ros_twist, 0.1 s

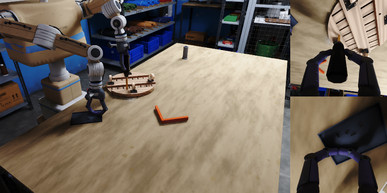R 486 -170 2, 4 -18 -98, -97 -23 0, 0, tips 0 -7 129, 0 6 130. L 488 91 169, 13 0 -99, -27 96 -3, 26, tips 0 21 145, 0 -22 146. Base. Camera 1130 -748 606, -45 73 -51, 85 52 0

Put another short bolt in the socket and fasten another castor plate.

right_twist: {linear: {x: -0.003, y: 0.002, z: 0.023}, angular: {x: 0.00, y: 0.00, z: 0.00}}
right_gripper: {position: 0.000}
right_thumb: {thumb_x: 0.000, thumb_y: 0.000, thumb_z: 0.000}
right_index: {index_x: 0.000, index_y: 0.000, index_z: 0.000}
left_twist: {linear: {x: -0.006, y: -0.006, z: -0.003}, angular: {x: 0.00, y: 0.00, z: 0.00}}
left_gripper: {position: 0.011}
left_thumb: {thumb_x: 0.000, thumb_y: 0.000, thumb_z: 0.000}
left_index: {index_x: 0.000, index_y: 0.000, index_z: 0.000}
cmd_vel: {linear: {x: 0.000, y: 0.000}, angular: {z: 0.00}}
